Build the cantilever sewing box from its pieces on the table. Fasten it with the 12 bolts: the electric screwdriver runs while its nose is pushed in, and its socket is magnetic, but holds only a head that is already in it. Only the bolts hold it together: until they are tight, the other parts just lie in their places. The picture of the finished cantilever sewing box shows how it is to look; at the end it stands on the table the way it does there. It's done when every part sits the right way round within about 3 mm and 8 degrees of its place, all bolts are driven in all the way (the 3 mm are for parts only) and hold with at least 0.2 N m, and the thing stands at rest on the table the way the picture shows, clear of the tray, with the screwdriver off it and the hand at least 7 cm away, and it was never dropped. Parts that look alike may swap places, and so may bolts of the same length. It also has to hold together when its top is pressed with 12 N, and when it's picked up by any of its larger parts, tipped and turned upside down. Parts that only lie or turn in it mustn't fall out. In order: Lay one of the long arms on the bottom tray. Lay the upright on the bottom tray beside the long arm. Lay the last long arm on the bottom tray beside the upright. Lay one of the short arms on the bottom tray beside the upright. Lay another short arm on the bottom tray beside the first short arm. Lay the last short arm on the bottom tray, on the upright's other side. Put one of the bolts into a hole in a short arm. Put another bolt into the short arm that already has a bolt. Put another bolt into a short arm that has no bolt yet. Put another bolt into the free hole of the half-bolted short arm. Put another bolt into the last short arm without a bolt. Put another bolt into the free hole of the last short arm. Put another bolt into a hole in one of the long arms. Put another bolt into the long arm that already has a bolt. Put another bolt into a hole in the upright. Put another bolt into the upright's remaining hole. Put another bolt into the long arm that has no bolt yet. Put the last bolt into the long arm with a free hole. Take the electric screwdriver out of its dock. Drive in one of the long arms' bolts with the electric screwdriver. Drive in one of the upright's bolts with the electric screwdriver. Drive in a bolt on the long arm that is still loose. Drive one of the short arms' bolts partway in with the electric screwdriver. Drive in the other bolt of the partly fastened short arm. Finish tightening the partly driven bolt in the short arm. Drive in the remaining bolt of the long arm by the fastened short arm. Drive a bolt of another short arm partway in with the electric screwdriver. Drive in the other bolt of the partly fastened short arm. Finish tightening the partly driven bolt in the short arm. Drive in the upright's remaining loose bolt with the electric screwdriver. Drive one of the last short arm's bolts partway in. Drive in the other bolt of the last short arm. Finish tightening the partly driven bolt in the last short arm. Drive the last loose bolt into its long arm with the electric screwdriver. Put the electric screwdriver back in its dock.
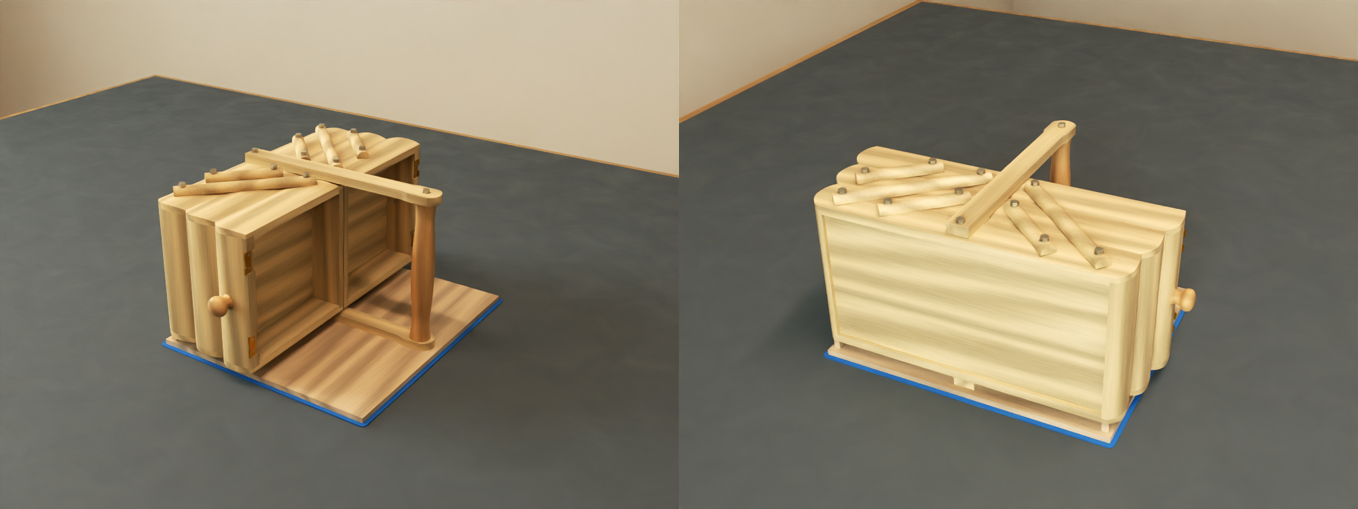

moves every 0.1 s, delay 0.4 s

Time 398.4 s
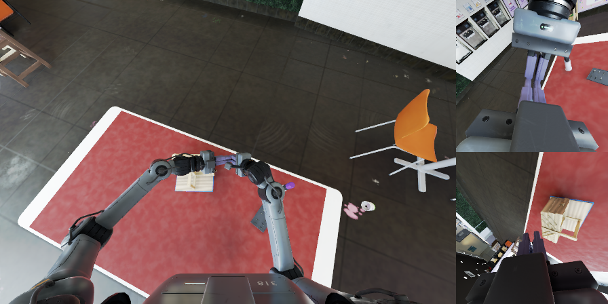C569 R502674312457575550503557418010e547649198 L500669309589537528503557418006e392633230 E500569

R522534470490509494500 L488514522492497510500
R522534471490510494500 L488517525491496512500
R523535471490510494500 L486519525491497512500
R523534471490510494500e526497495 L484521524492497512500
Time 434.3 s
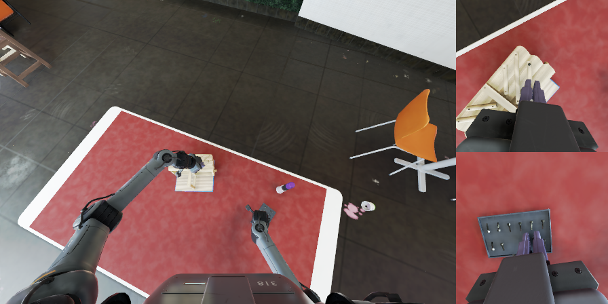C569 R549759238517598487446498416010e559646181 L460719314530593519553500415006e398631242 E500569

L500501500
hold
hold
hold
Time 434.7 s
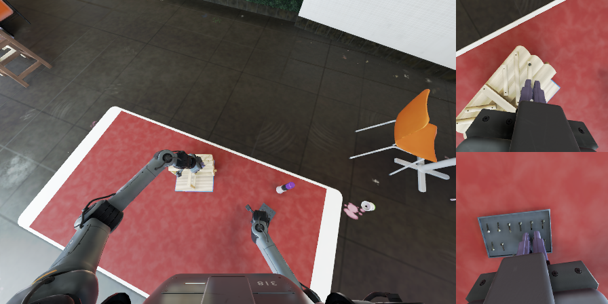C569 R549759238517598487446498416010e559646181 L460720315530593519553500415006e398631243 E500569

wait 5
R500501500 L500501500
L500502500
R500502500 L500502500
R500502500 L500502500
R500502500 L500503500
R500502500 L500503500
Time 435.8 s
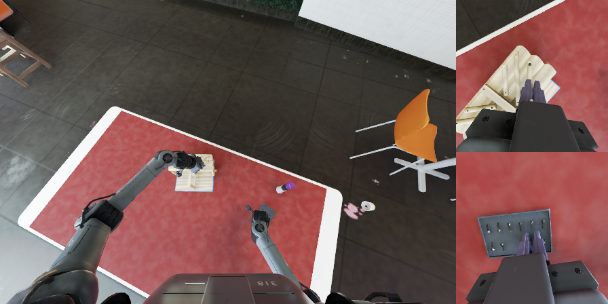C569 R549759238517598487446498416010e559646181 L460721315530593519553500415006e399631243 E500569

L500502500
R500501500 L500502500
R500502500
L500501500
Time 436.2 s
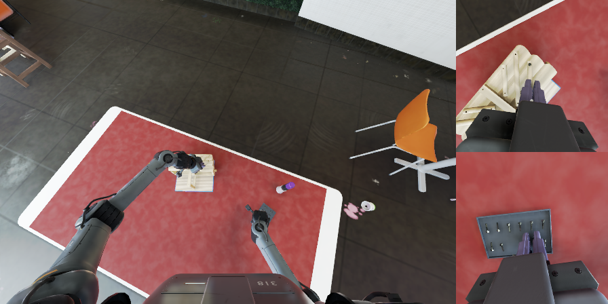C569 R549760238517598487446498416010e558646182 L460722315530593519553500415006e399631243 E500569

hold
hold
L500501500
hold
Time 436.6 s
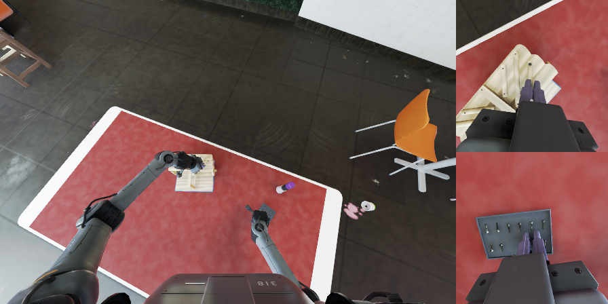C569 R549761238517598487446498416010e558646182 L460723315530593519553500415006e399631243 E500569

hold
hold
Re460496503 Le503505495
hold
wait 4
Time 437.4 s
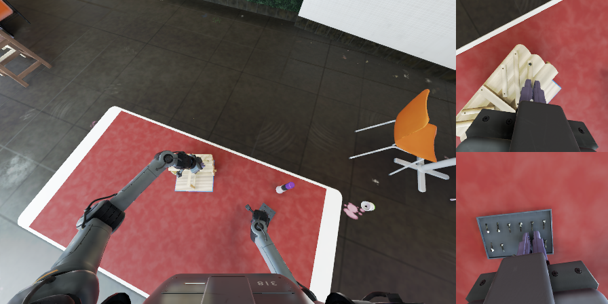C569 R549761239517598488446499416010e551646182 L460723315530593519553500415006e400632242 E500569

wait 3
R501502499500500499497 L500501500500500500514
L500501500500500500507
R501502499499500500497
hold
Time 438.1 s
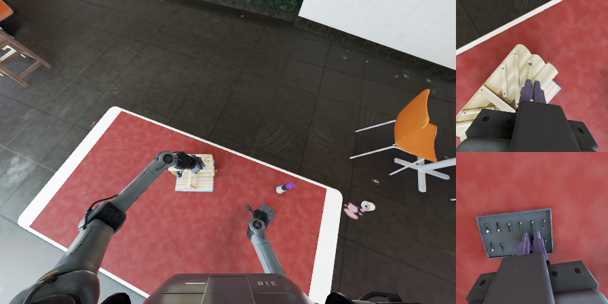C569 R548761239517598487446498416010e548645182 L460723315530593519553500415006e400633242 E500569

hold
R500502497500500500497
hold
hold
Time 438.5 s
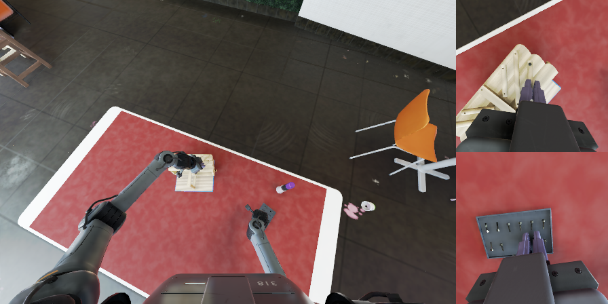C569 R548761239517598487446498416010e548646182 L460723315530593519553500415006e400633242 E500569

hold
hold
hold
hold
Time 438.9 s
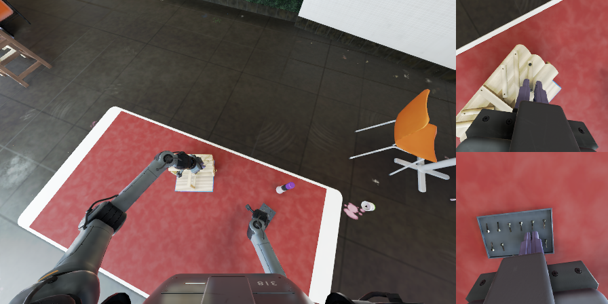C568 R549761239517598488446499416003e548646182 L460723315530593519553500415013e400633242 E500569

hold
hold
hold
hold
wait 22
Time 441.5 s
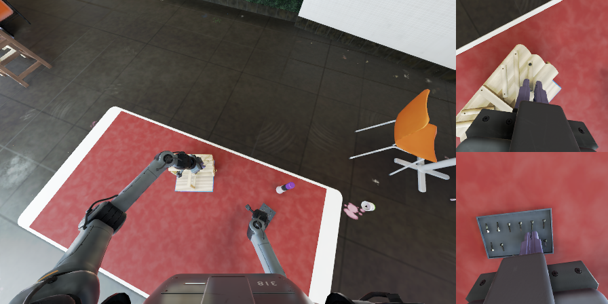C568 R549761239517598487446499416002e548645182 L460723315530593519553500415013e400633242 E500569

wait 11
R500499498 L500498499
R500491499502499500500 L501494499501501499500
R498481504506498502500 L502489499502502499500
R493471513513497506500 L505482498504503497500
R488465523519495508500e499482462 L510475497506506495500
R484463531523493509500e510483465 L513471496509509493500
R480463538525493510500e513486472 L517467497512511492500
R477462540523492510500 L519465495513512491500
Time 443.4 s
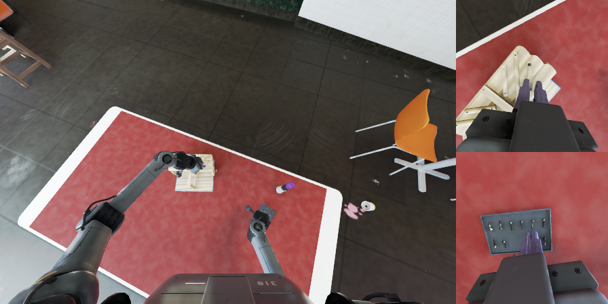C569 R548756239516598491447501415002e548644178 L460720314531593520551501414013e399632241 E500569

R475461540521492509500 L518465494514513490500
R477460539519492508500 L518466495514513489500
R478459537517492507500e508499497 L520466495514513489500
R480460536516492505500 L521466496514513489500
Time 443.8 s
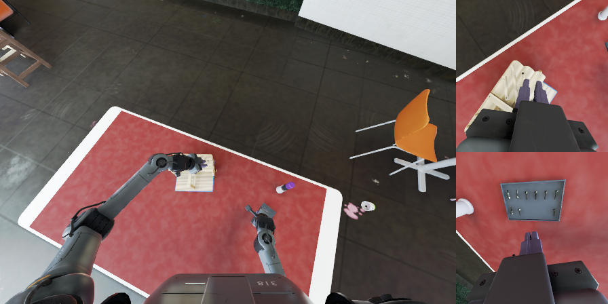C569 R541740252502597524453522414002e551637163 L466707313543586528541509409013e392630236 E500569

R479461536514492505500 L521467495514513490500
R478463535512491504500 L519468494514512490500
R478464532510490503500 L519468493513512490500
R479463531508490502500 L519468492513513490500
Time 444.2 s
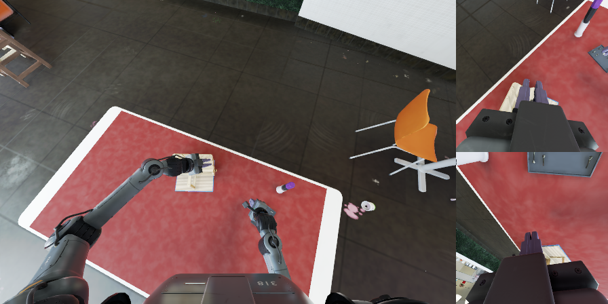C569 R531722268486586549460540418002e553635160 L474692311561572534525524406013e385628230 E500569

R479462531507490501500e506512519 L519469492513512490500
R480463532505489500500 L517474494511510492500
R480465532503488499500 L516481495508508494500
R479465533502488497500 L514489499506506495500
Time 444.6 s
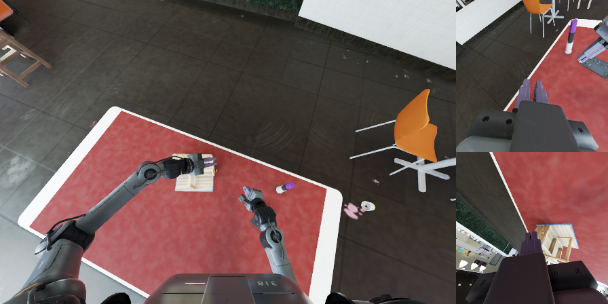C569 R521705283473575561468553421002e555638164 L483677308576554535512541410013e383626227 E500569

R478466531500488496500 L512497501503503497500
R479469529498488495500 L509503502501501499500
R483473525497489495500 L507505502
R489482517497492497500e484504532 L505505502
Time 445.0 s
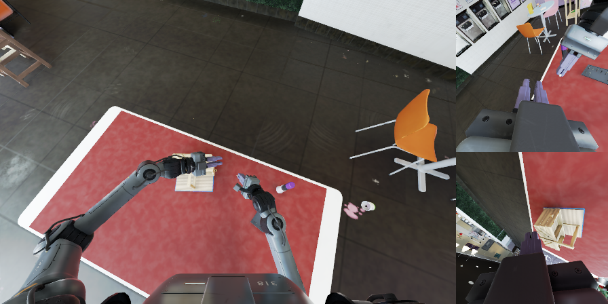C569 R512689296463570561481559421002e556644175 L491666306587539530504555416013e383626228 E500569

R493490510498495498500 L503503502
R497496504 L502501501
hold
hold
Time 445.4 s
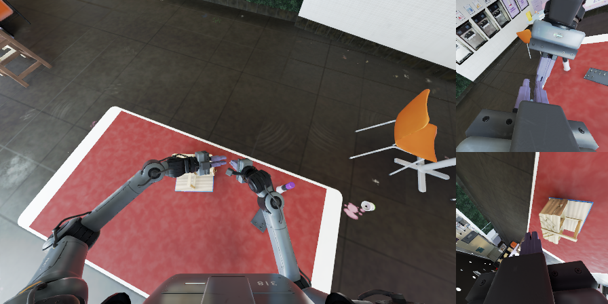C569 R502675309458573553499558419002e551649193 L495666307589536528503557418013e386628229 E500569

hold
hold
hold
hold
